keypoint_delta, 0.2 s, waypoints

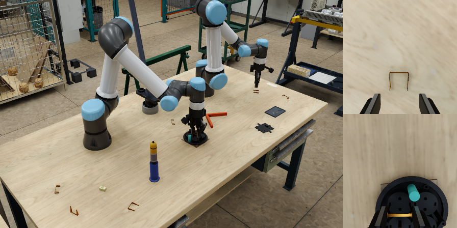R 128 993 1455, 0 100 -1, -65 1 76, 35. L 573 997 2042, -1 100 0, -19 0 -98, 53. Camera 1067, 0 52 85, 100 0 0

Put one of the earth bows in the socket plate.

R502504498491501509503499496 L500500500
